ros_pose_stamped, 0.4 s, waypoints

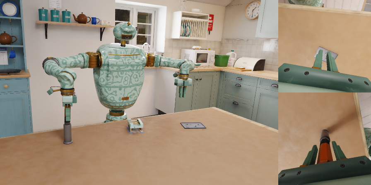R 494 -496 145, -1 -1 -100, -98 22 1, 46. L 467 282 183, 1 0 -100, 17 99 0, 14. Base. Camera 1618 -724 549, -84 49 -23, 49 87 4
right_pose: {position: {x: 0.4939, y: -0.4958, z: 0.1447}, orientation: {x: 0.625, y: -0.781, z: 0.001, w: 0.006}}
right_gripper: {position: 0.0459}
left_pose: {position: {x: 0.4673, y: 0.2823, z: 0.1835}, orientation: {x: 0.083, y: 0.997, z: 0.001, w: 0.004}}
left_gripper: {position: 0.0140}
base: {forward: 0.0000, left: 0.0000, turn_left: 0.000}

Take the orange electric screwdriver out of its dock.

right_pose: {position: {x: 0.4938, y: -0.4959, z: 0.1446}, orientation: {x: 0.623, y: -0.782, z: 0.001, w: 0.006}}
right_gripper: {position: 0.0066}
left_pose: {position: {x: 0.4672, y: 0.2824, z: 0.1834}, orientation: {x: 0.083, y: 0.997, z: 0.001, w: 0.003}}
